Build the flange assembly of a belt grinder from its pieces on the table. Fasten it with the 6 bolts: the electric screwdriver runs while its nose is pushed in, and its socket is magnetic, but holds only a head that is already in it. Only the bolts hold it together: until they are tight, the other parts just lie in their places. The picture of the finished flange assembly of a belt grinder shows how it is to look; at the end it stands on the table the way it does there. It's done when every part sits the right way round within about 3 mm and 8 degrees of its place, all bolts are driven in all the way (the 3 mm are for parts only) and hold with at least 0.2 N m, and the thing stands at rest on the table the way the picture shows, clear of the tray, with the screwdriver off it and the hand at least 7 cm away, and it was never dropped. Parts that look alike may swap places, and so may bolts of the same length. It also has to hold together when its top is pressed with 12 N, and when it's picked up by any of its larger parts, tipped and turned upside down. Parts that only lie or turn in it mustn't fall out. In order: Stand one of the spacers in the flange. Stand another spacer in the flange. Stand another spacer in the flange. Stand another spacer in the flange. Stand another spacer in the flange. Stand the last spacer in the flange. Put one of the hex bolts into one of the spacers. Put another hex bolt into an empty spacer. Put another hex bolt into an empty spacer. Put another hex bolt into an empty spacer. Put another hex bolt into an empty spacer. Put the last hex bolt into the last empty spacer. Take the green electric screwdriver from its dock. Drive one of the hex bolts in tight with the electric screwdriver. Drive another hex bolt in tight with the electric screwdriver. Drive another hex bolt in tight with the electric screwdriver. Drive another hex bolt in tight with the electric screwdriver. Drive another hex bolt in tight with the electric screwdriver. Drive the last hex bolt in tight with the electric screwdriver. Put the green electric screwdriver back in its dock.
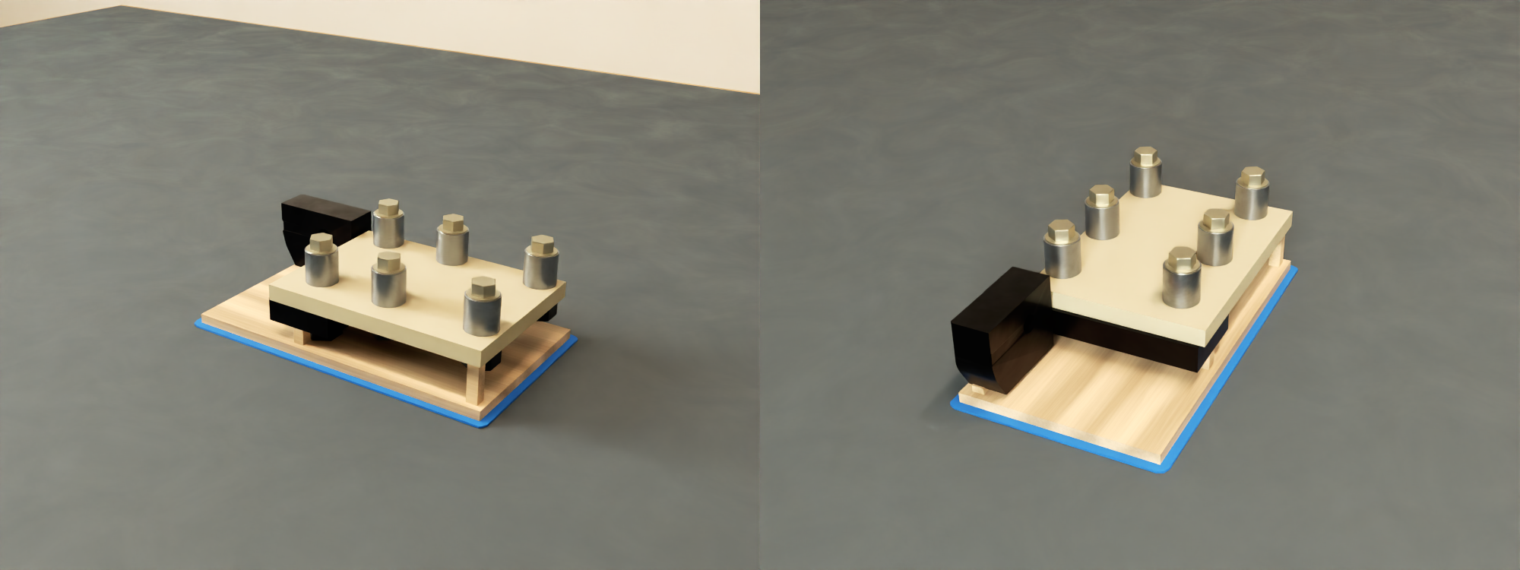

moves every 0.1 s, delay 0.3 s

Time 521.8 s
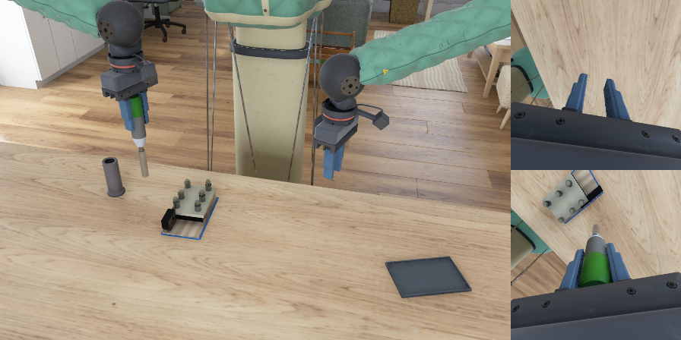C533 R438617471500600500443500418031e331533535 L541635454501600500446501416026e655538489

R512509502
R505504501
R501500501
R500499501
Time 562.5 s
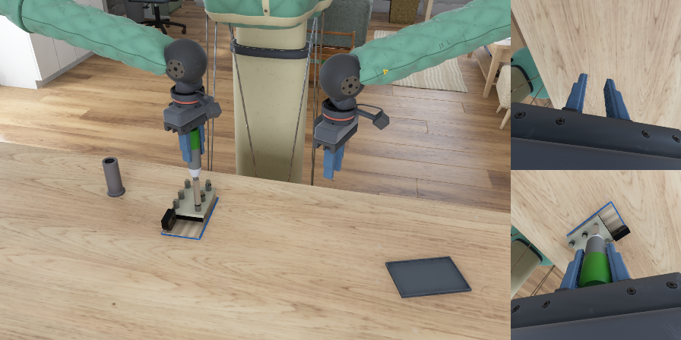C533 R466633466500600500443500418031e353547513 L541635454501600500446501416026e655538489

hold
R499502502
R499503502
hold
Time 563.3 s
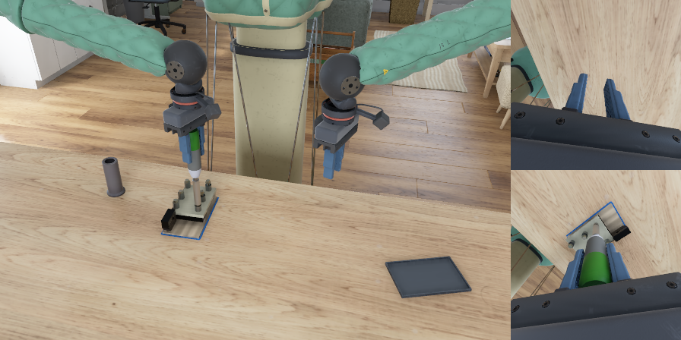C533 R466633466500600500443500418031e353547513 L541635454501600500446501416026e655538489

R499502502
R499503502
hold
R499503502
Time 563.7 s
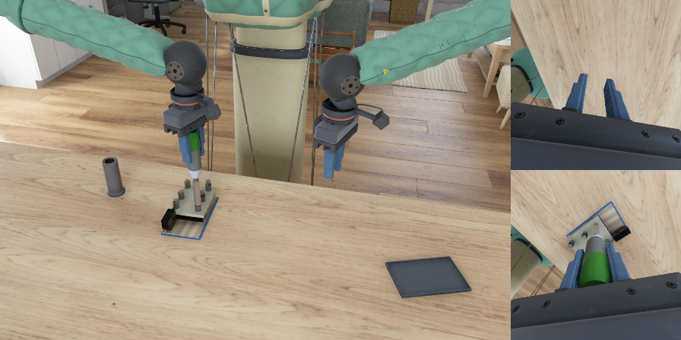C533 R466633466500600500443500418031e353547513 L541635454501600500446501416026e655538489

R499503502
R499504502
hold
R499504501
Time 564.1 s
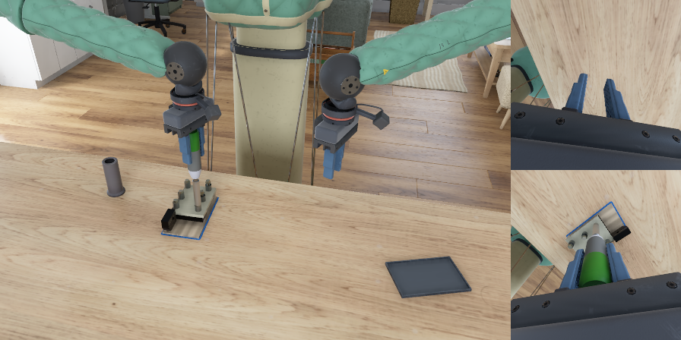C533 R466634466500600500443500418031e353548513 L541635454501600500446501416026e655538489

hold
hold
R499504502
hold
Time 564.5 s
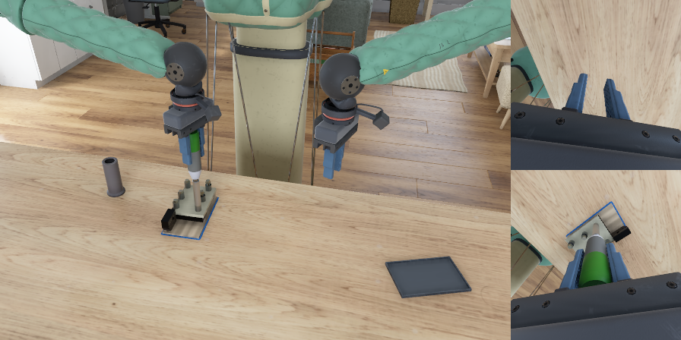C533 R466634466500600500443500418031e353548513 L541635454501600500446501416026e655538489

hold
hold
hold
hold
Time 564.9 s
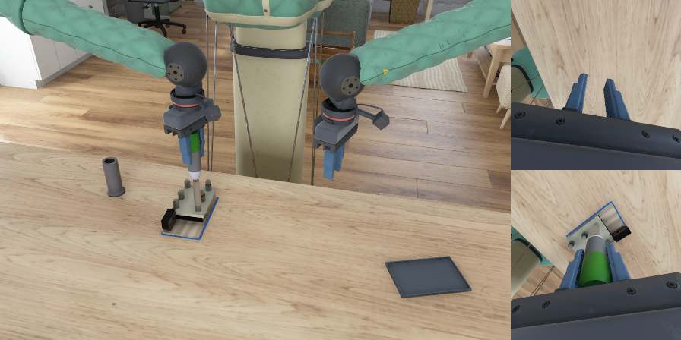C533 R466634466500600500443500418031e353548513 L541635454501600500446501416026e655538489

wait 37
R499502502
R499499502
R499492503
R499485504
R499482510e499490498
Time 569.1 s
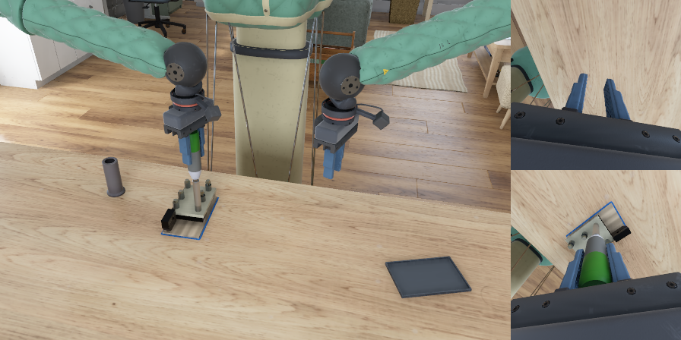C533 R466634466500600500443500418031e353548513 L541635454501600500446501416026e655538489

R499481518
R500487525
R500492528
R499497522
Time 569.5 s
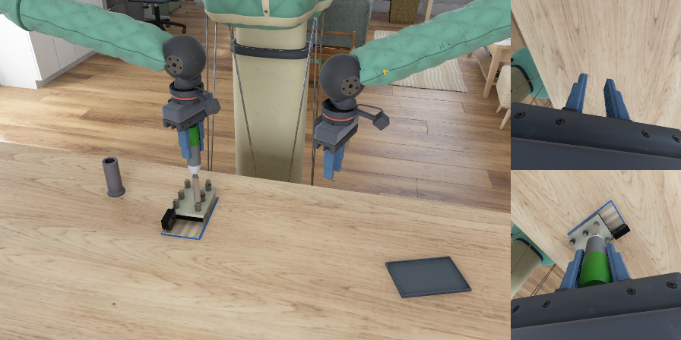C533 R466630467500600500443500418031e352545514 L541635454501600500446501416026e655538489

R498498513
R499499505
hold
hold
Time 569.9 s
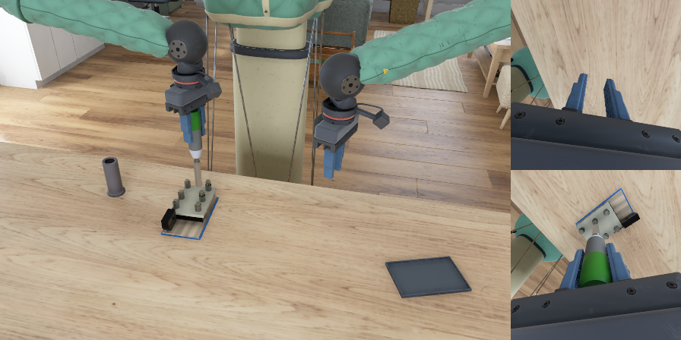C533 R466627477500600500443500418031e349544516 L541635454501600500446500416026e656538489

hold
hold
hold
hold
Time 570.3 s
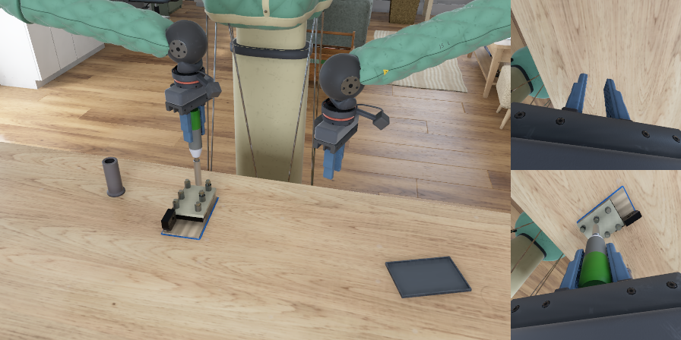C533 R466627478500600501443501418031e349544516 L541635454501600500446501416026e656538489

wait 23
R501499499
R502500496499500499500
R502502495
R501503497499499499500
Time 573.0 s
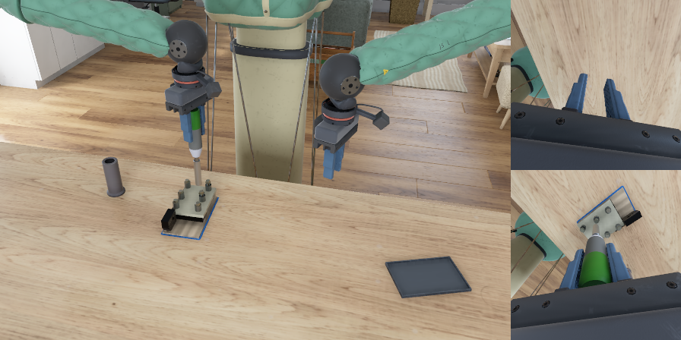C533 R465627478500600500443501418031e349544516 L541635454501600500446501416026e656538489

R501503499
R500502501499500499500
hold
R499499501
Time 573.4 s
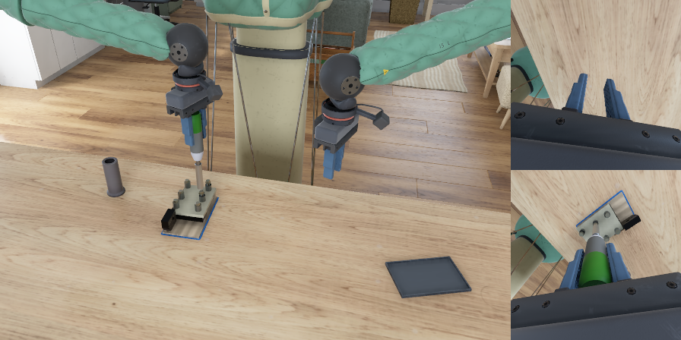C533 R467628476501600500444500417031e350545516 L541635454501600500446501416026e655538489

R499499501
R499500501
R499500501
R499500501
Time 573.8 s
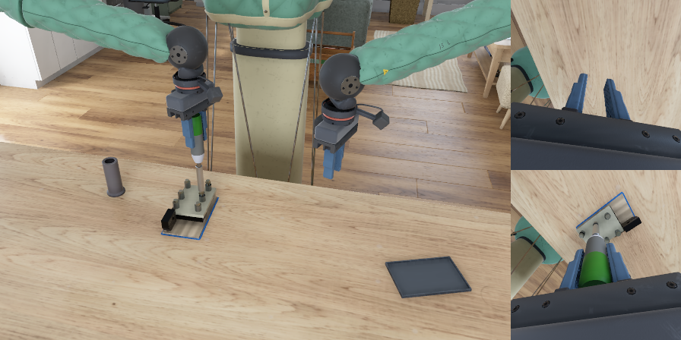C533 R467629476502600499444500417031e350546516 L541635454501600500446501416026e656538489

R500500501
R500500501
hold
hold
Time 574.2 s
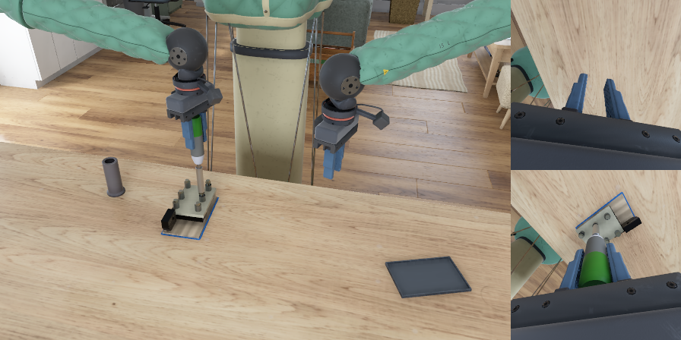C533 R467630475502600499444500417031e350547516 L541635454501600500446501416026e656538489

hold
hold
hold
hold
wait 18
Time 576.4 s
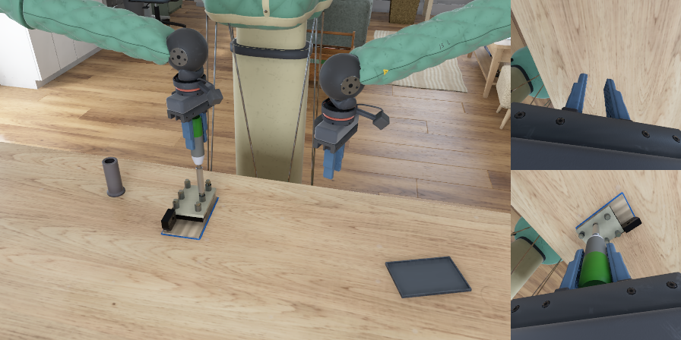C533 R467630475502600499444500417031e350547516 L541635454501600500446501416026e655538489

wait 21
R499498501
R499495502
R499492503500500501500
R499489504501500501500
R499490504501500501500
R499493504501500501500
R499496504500500501500
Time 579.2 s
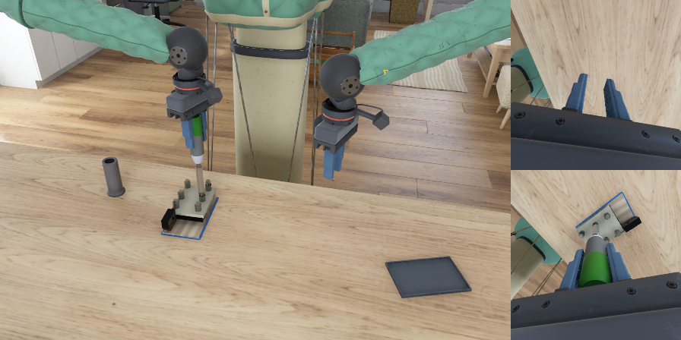C533 R466629476502600499444500417031e350546516 L541635454501600500446501416026e655538489

hold
hold
R499498501
hold
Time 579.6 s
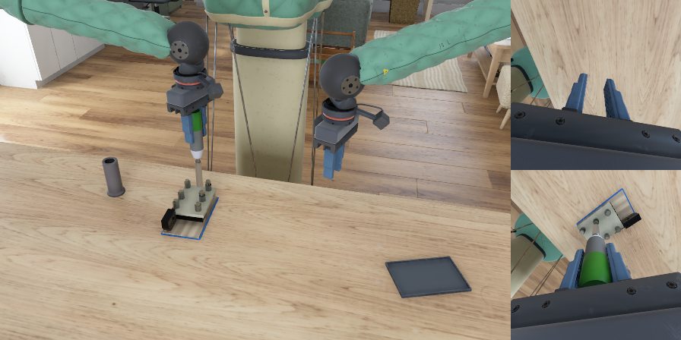C533 R466627477500600500444500417031e350545516 L541635454501600500446501416026e656538489

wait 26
R501499500
R502500498
R502502497
R502503498
R501503499
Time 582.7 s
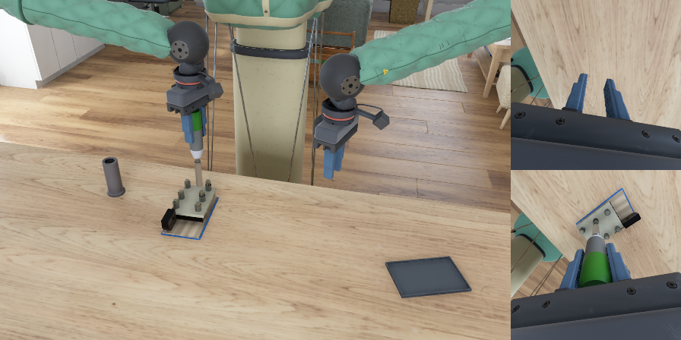C533 R466627477500600500444500417031e350545516 L541635454501600500446501416026e656538489

R499501501
R499500502
R499500502
hold
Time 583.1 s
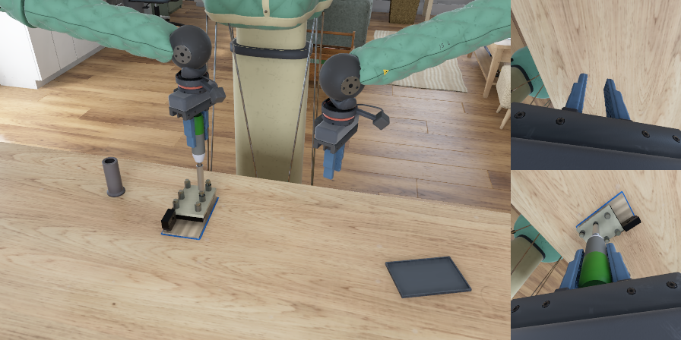C533 R467629475500600500444500417031e351546515 L541635454501600500446501416026e655538489

R499499501
R499499502
R499500502
R499500501
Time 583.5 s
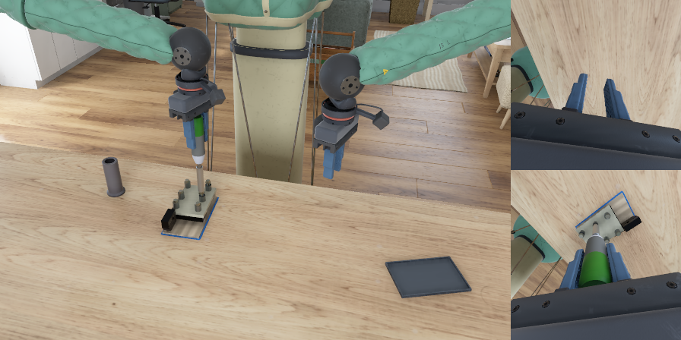C533 R467630475500600500444500417031e351546515 L541635454501600500446501416026e655538489

R499500501
hold
hold
hold
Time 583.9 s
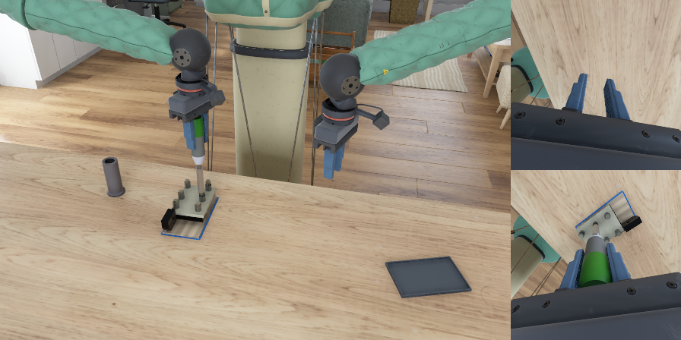C533 R467630475500600500444500417031e351547515 L541635454501600500446501416026e655538489

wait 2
R500500501
hold
R500501500
R500503501e504501497
R500504501
